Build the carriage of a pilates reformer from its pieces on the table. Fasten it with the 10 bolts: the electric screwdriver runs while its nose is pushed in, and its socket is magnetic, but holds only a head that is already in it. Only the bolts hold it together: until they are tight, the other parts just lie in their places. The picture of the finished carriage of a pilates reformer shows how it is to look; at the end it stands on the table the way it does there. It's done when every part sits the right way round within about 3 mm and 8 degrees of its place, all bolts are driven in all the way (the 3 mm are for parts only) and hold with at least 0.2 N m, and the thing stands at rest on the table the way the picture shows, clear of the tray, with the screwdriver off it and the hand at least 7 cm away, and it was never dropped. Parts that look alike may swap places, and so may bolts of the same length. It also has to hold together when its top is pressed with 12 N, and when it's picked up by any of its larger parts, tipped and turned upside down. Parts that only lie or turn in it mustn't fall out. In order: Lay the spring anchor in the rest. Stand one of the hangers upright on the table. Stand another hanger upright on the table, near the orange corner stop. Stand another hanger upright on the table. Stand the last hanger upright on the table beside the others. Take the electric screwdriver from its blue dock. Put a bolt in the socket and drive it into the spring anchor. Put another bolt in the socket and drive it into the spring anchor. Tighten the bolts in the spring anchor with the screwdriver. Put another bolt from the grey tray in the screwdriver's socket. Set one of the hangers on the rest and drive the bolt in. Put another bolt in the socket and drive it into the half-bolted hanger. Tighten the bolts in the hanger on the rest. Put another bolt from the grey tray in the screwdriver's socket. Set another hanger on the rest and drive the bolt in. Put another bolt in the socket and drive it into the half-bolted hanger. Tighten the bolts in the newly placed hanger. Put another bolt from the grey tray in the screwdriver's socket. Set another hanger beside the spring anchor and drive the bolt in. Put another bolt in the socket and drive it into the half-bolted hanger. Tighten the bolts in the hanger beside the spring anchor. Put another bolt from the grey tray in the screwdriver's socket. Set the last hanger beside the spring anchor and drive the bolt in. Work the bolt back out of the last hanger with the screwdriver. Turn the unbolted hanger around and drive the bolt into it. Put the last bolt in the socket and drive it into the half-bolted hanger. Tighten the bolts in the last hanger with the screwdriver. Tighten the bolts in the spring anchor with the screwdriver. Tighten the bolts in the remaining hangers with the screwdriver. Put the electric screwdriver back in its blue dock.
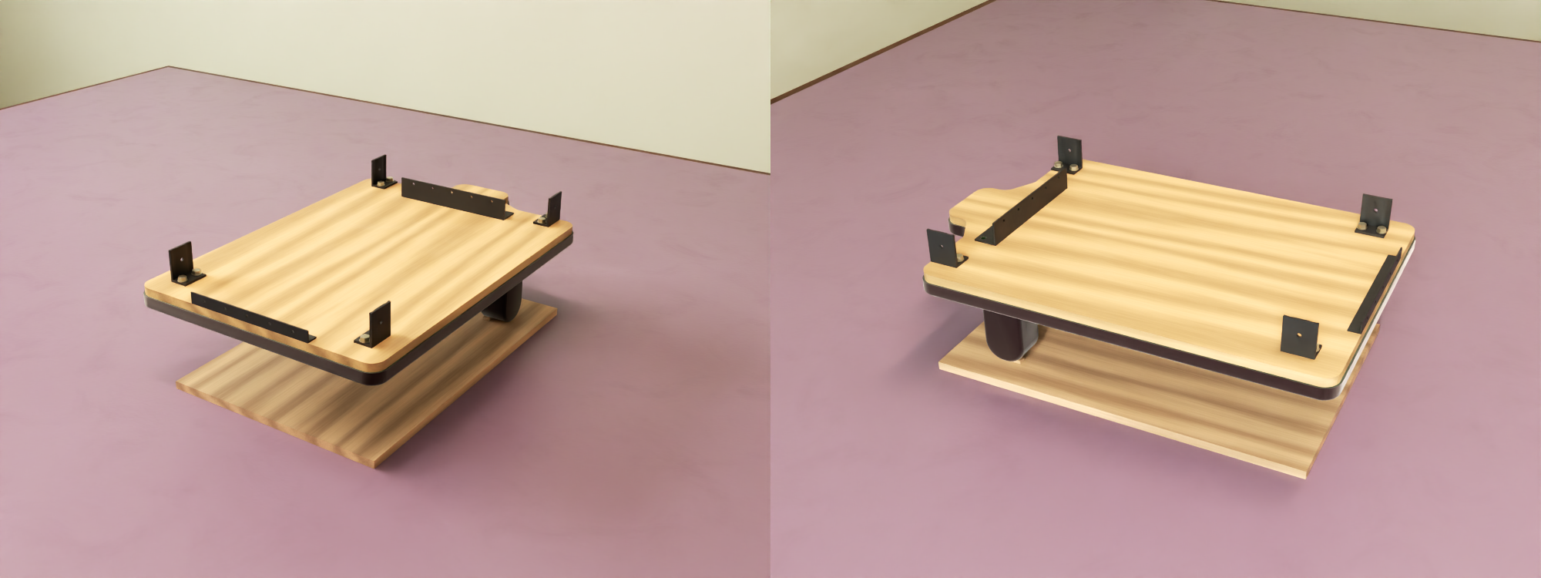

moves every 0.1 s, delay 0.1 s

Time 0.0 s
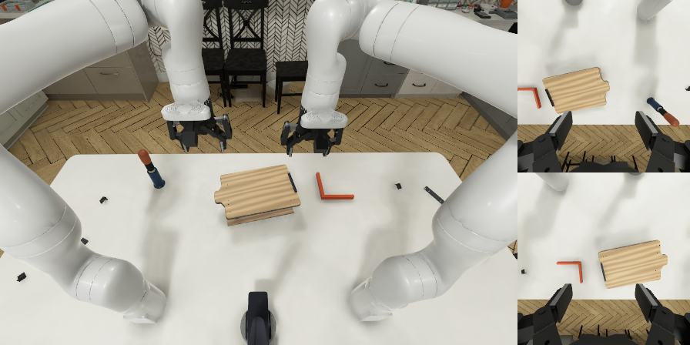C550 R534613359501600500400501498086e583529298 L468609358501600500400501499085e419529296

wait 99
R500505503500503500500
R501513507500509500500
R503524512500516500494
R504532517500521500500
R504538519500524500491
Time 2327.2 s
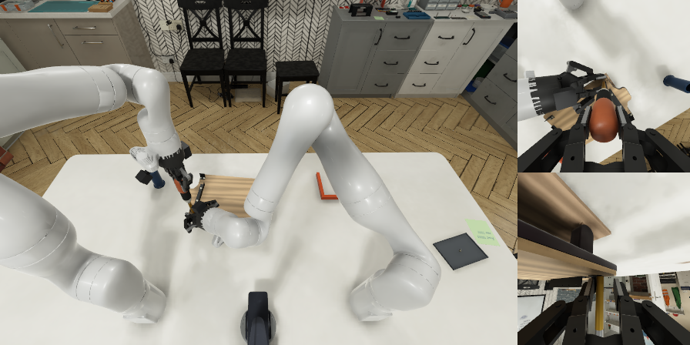C550 R445679352438559552436501423029e526568344 L444642354500600499424501565034e418528289

hold
hold
hold
hold
hold
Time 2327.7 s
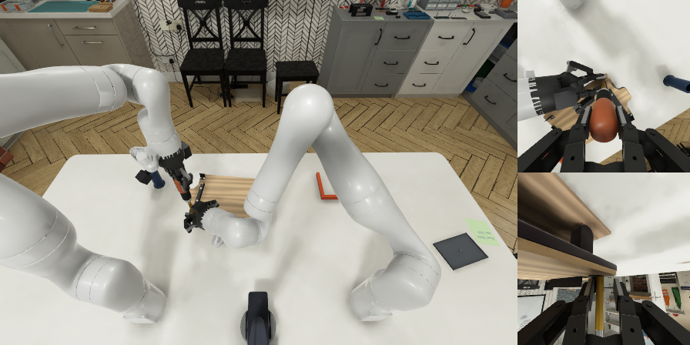C550 R444679352438559552436501423029e526568344 L444642354500600499424501565034e418528289

hold
hold
hold
hold
hold
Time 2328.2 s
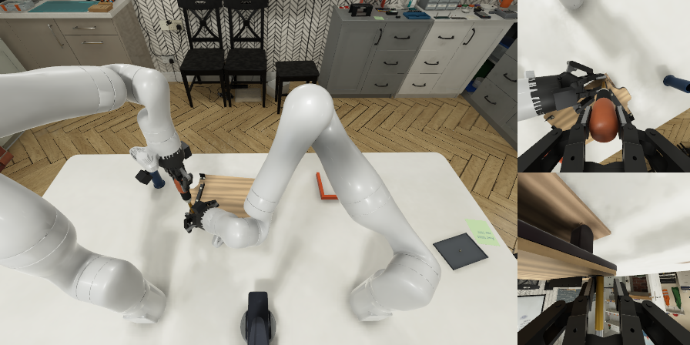C550 R444679352438559552436501423029e526568344 L444642354500600499424501565034e418528289

hold
hold
hold
hold
hold
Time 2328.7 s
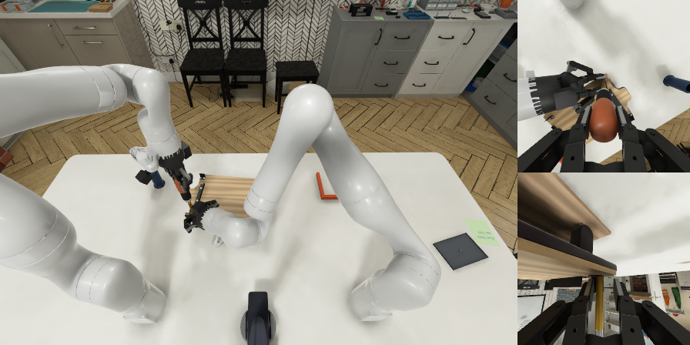C550 R444679352438559552436501423029e526568344 L444642354500600499424501565034e418528289

hold
hold
hold
hold
hold
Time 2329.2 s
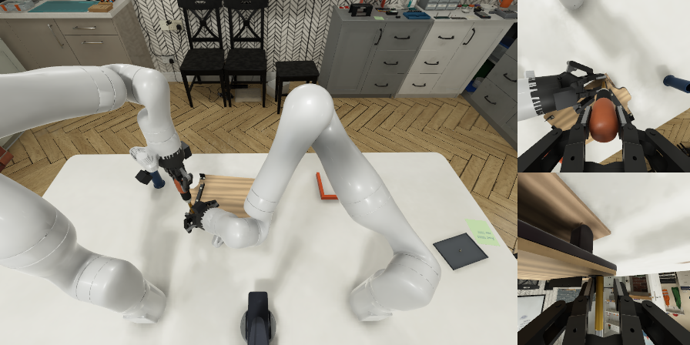C550 R444679352438559552436501423029e526568344 L444642354500600499424501565034e418528289

hold
hold
R499500501
R498500501
R498500502
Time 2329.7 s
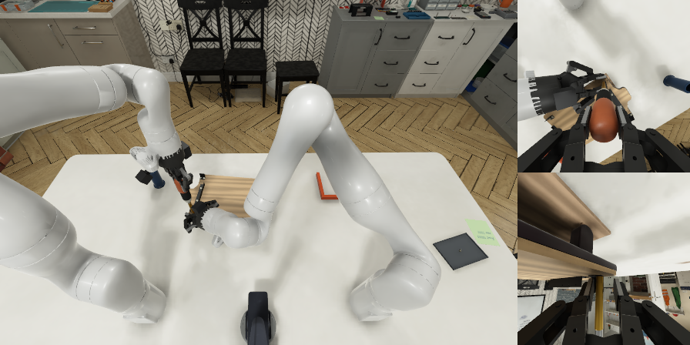C550 R444679352438559552436501423029e526568344 L444642354500600499424501565034e418528289

R497500502
hold
hold
hold
hold
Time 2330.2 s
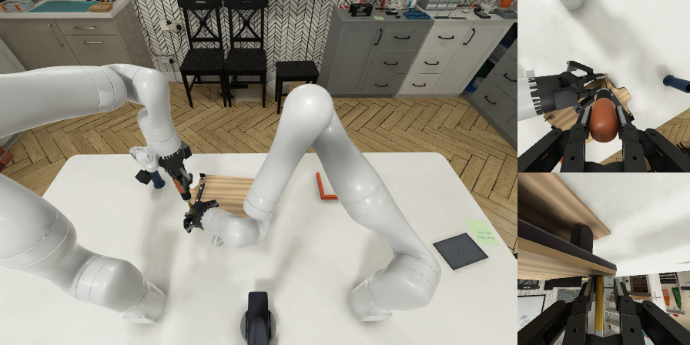C550 R444679352438559552436501423029e526568344 L444642354500600499424500565034e418528289

hold
hold
hold
R498500501
hold
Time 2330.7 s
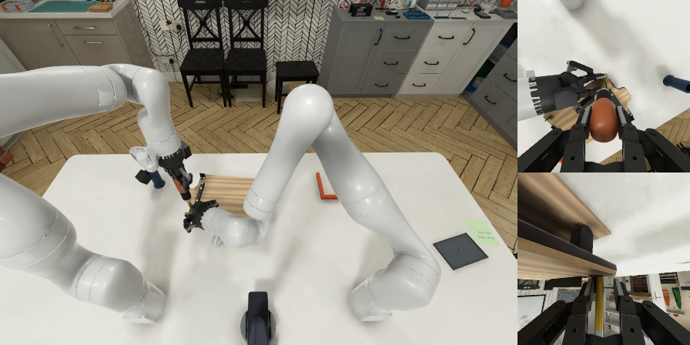C550 R444679352438559552436501423029e526568344 L444642354500600499424501565034e418528289

hold
hold
hold
hold
hold
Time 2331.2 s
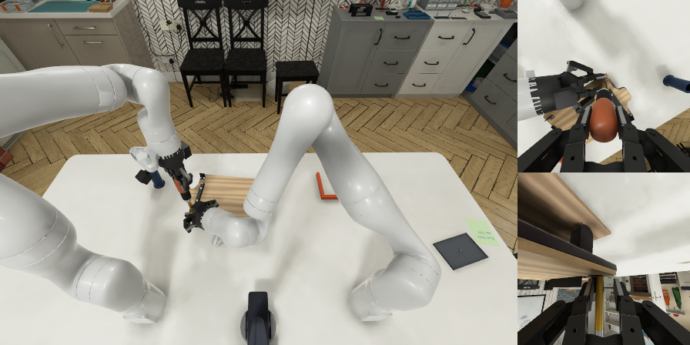C550 R444679352438559552436501423029e526568344 L444642354500600499424500565034e418528289

hold
hold
hold
hold
hold
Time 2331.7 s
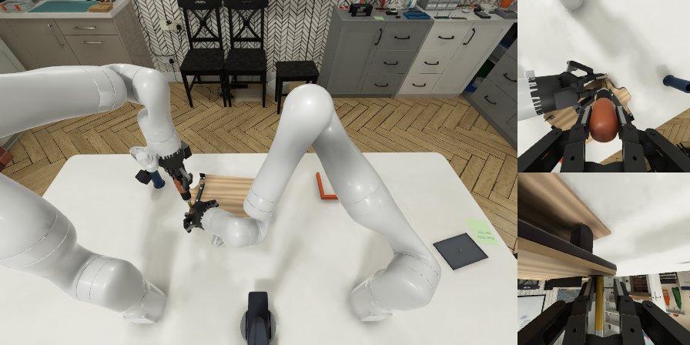C550 R444679352438559552436501423029e526568344 L444642354500600499424500565034e418528289

hold
hold
hold
hold
hold
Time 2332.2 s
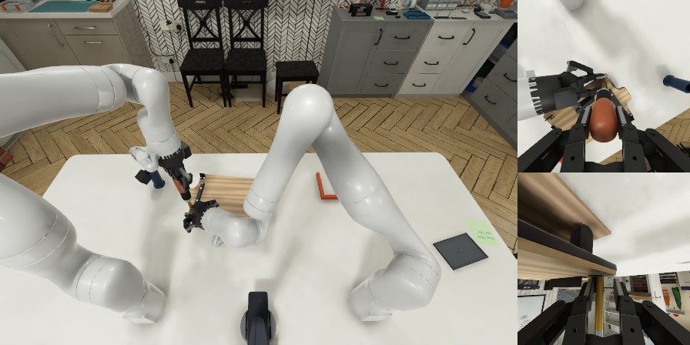C550 R444679352438559552436501423029e526568344 L444642354500600499424501565034e418528289

hold
hold
hold
hold
hold
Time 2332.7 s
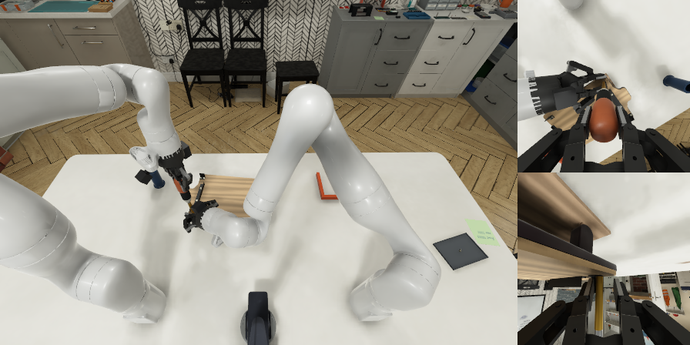C550 R444679352438559552436501423029e526568344 L444642354500600499424501565034e418528289

hold
hold
hold
hold
hold
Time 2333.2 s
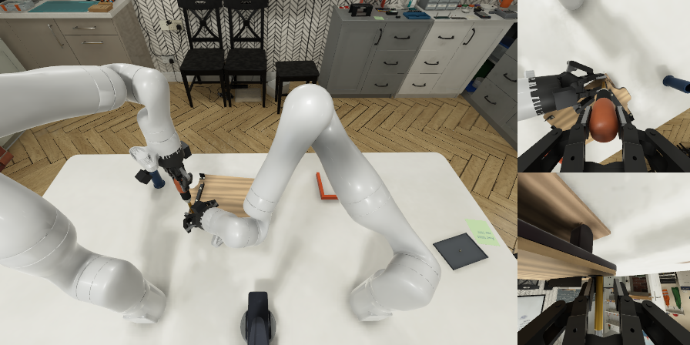C550 R444678352438559552436501423029e526568344 L444642354500600499424500565034e418528289

hold
hold
hold
hold
hold
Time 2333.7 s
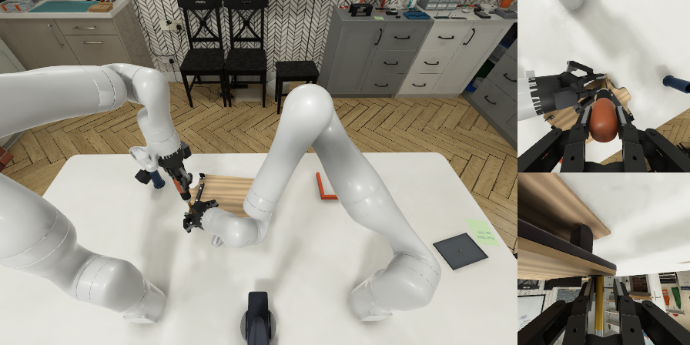C550 R444678352438559552436501423029e526568344 L444642354500600499424500565034e418528289

hold
hold
hold
hold
hold
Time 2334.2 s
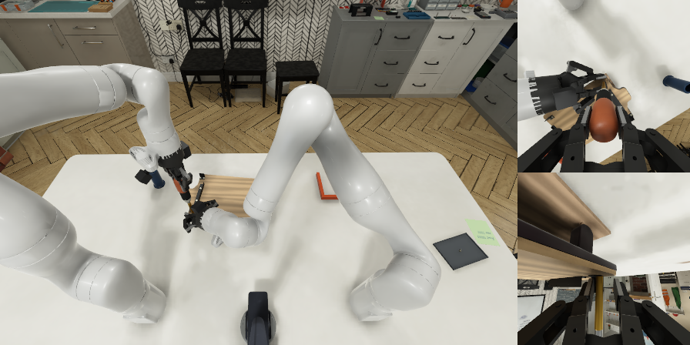C550 R444678352438559552436501423029e526568344 L444642354500600499424500565034e418528289

hold
hold
hold
hold
hold
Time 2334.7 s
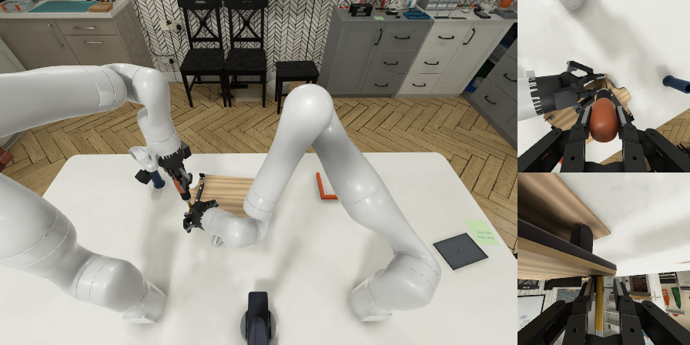C550 R444678352438559552436501423029e526568344 L444642354500600499424500565034e418528289

hold
hold
hold
hold
hold
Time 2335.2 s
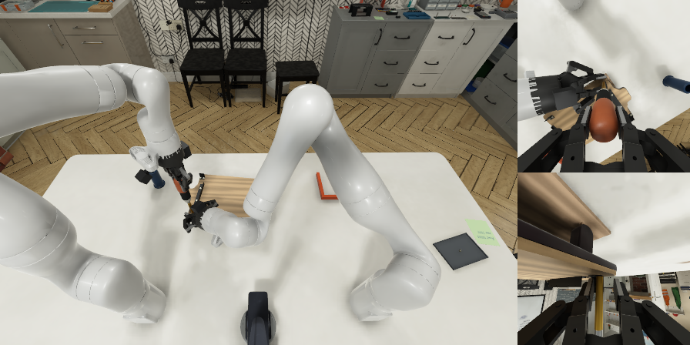C550 R444678352438559552436501423029e526568344 L444642354500600499424500565034e418528289

hold
hold
hold
hold
hold
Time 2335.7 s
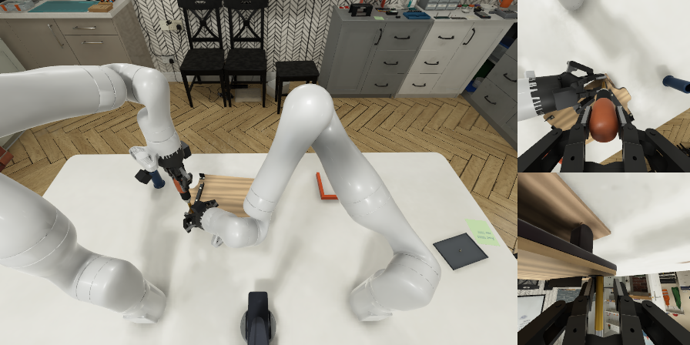C550 R444678352438559552436501423029e526568344 L444642354500600499424500565034e418528289

hold
hold
hold
hold
hold
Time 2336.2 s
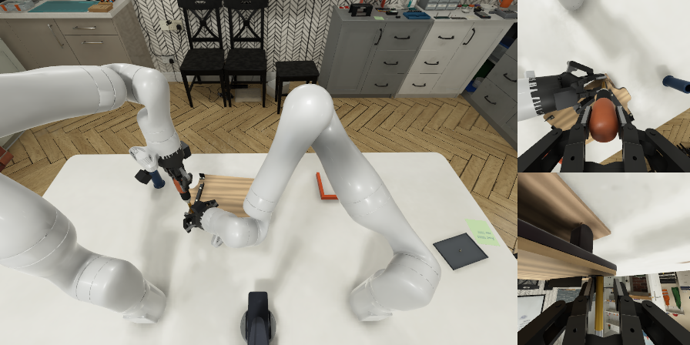C550 R444678352438559552436501423029e526568344 L444642354499600499424500565034e418528289

hold
hold
hold
hold
hold
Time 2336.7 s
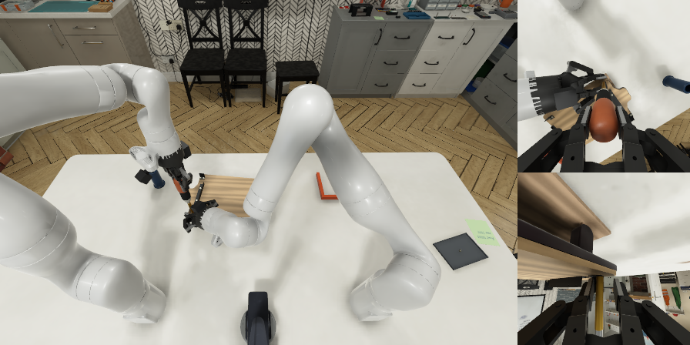C550 R444678352438559552436501423029e526568344 L444642354499600499424500565034e418528289

hold
hold
hold
hold
hold
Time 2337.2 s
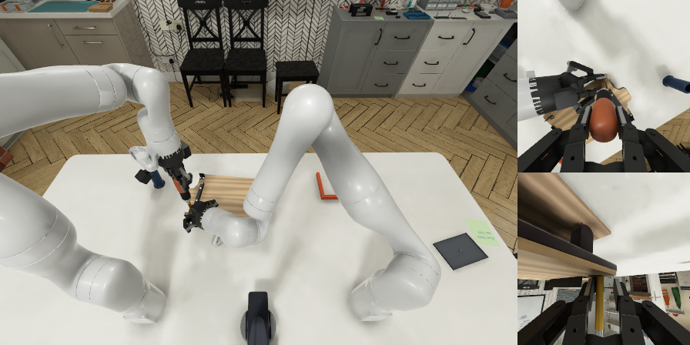C550 R444678352438559552436501423029e526568344 L444642354499600499424500565034e418528289

hold
R501500499
R503500498
R505500496
R506501495
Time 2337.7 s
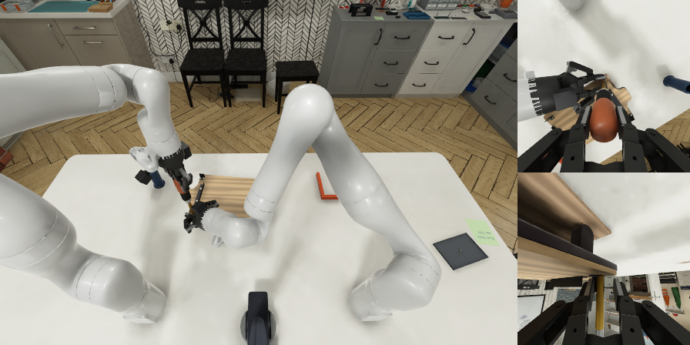C550 R445678351438559552436501423029e526568344 L444642354500600498424501565034e418528289

R506501494
R506500495500500500503
R506500495
R508500495500500500506
R509499494
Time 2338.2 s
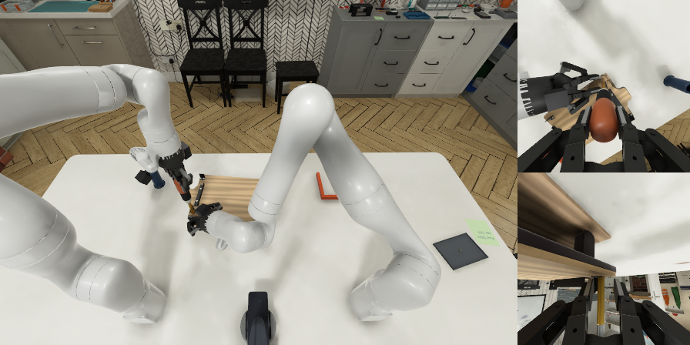C550 R448679349438559552436501423036e526567344 L444642354500600499424501565034e418528289

R508498495
R506499496
hold
hold
hold
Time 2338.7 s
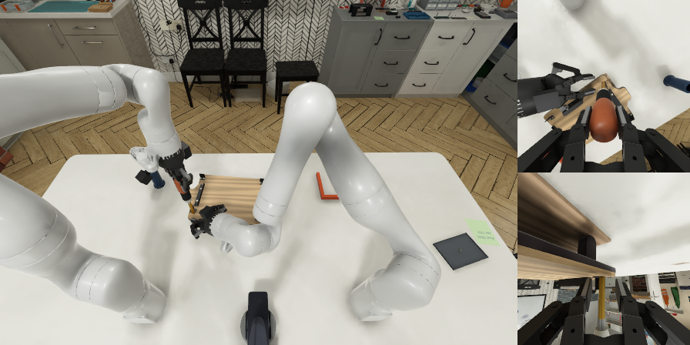C550 R451678347438559552437501423035e526566343 L445642354500600499424501565034e418528289

hold
hold
hold
hold
hold
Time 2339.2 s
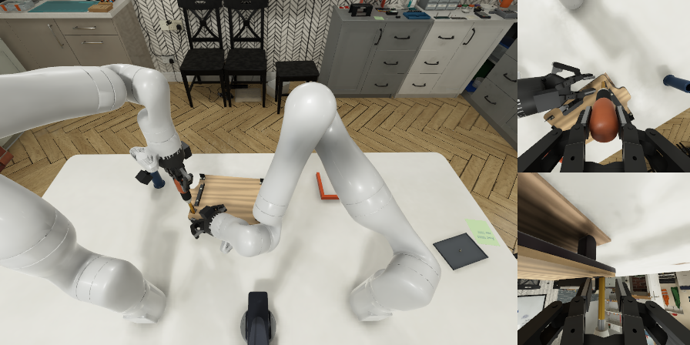C550 R451678347438559552436501423035e526566343 L445642354500600499424500565034e418528289

hold
hold
hold
hold
hold
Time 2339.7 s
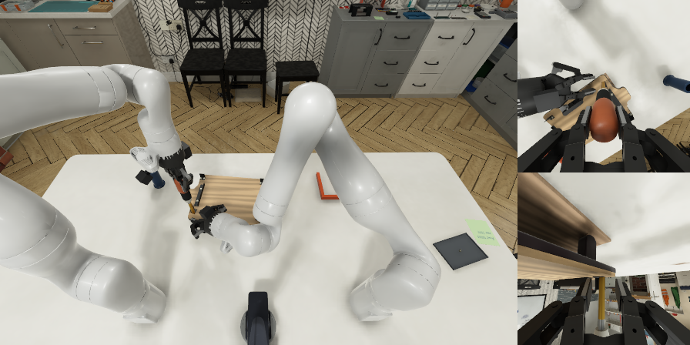C550 R451678347438559552436501423035e526566343 L445642354500600499424500565034e418528289

hold
hold
hold
hold
hold
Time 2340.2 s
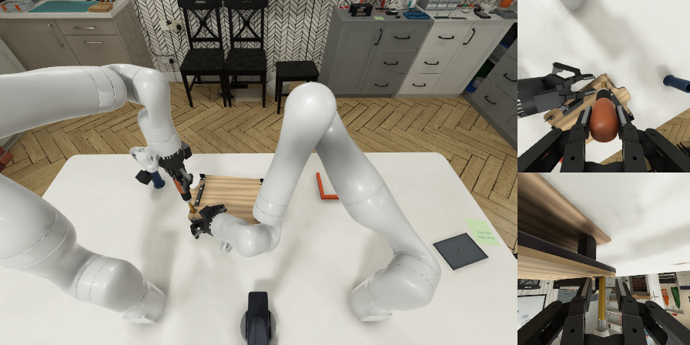C550 R451678347438559552436501423035e526566343 L445642354500600499424500565034e418528289

hold
hold
hold
hold
hold
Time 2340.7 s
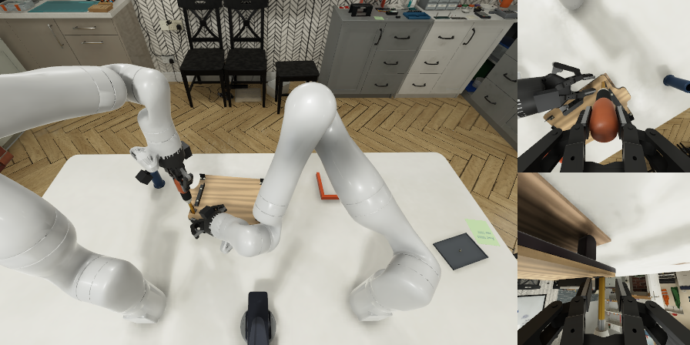C550 R451678347438559552436501423035e526566343 L445642354500600499424500565034e418528289

hold
hold
hold
hold
hold
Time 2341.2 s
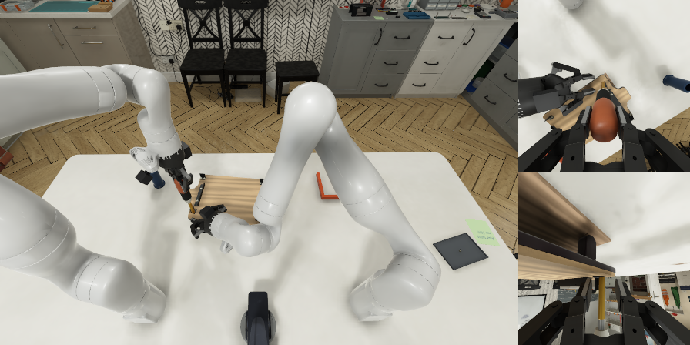C550 R451678347438559552436501423035e526566343 L445642354500600499424500565034e418528289

hold
hold
hold
hold
hold
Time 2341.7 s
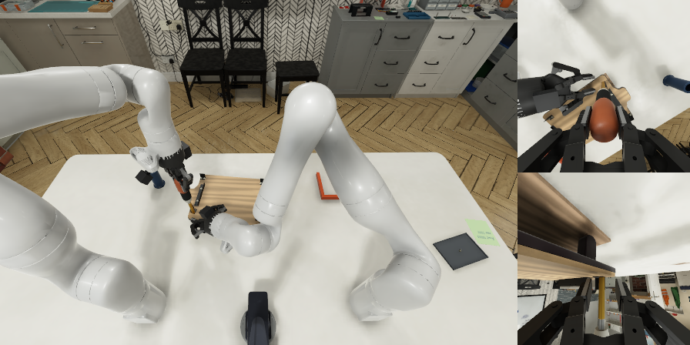C550 R451678347438559552436501423035e526566343 L445642354500600499424500565034e418528289

hold
hold
hold
hold
hold
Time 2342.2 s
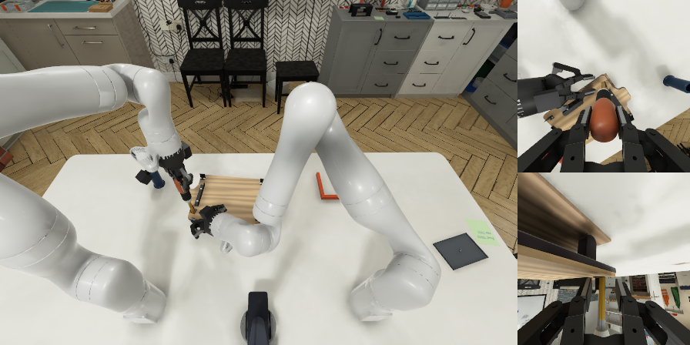C550 R451678347438559552436501423035e526566343 L445642354500600499424500565034e418528289

hold
hold
hold
L500501500
L500502501
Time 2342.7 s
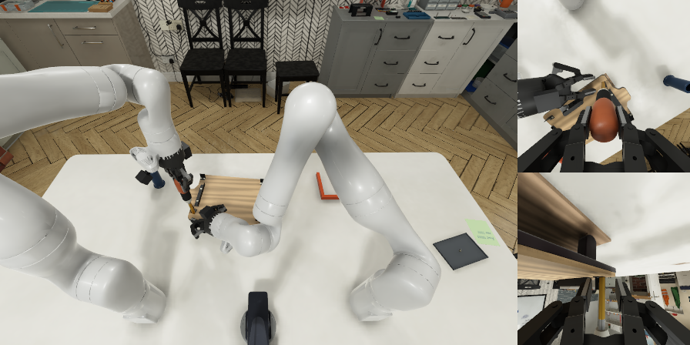C550 R451678347438559552436501423035e526566343 L445642354500600499424500565034e418528289

L500504500
L501506500
L501506500
L501505500
L501505499
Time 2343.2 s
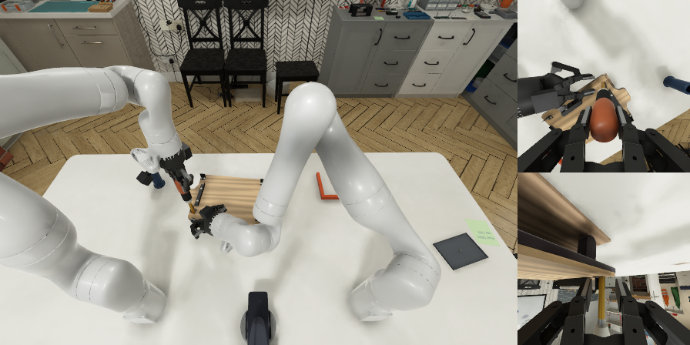C550 R451678347438559552436501423035e526566343 L445643354499600499423500564034e418528289

L500505499
hold
L500506500
hold
hold
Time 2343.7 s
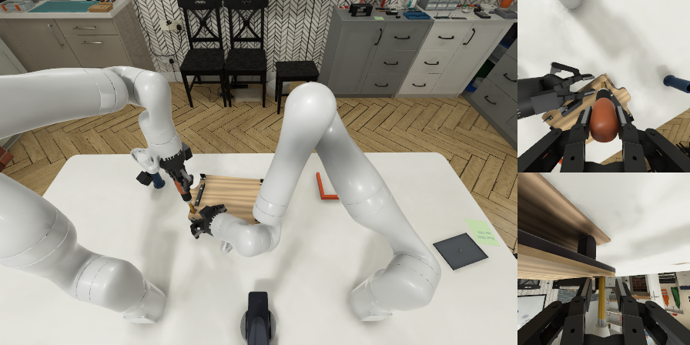C550 R451678347438559552436501423035e526566343 L445643354499600499424500565034e418528289

L501506499
hold
hold
hold
L501507500
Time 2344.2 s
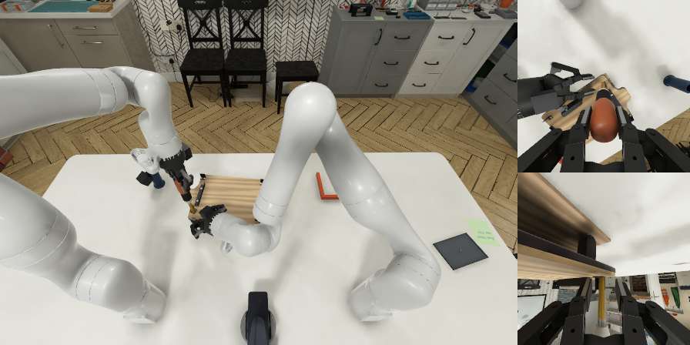C550 R451678347438559552436501423035e526566343 L445643354500600500424500565034e418528289

hold
hold
hold
hold
hold
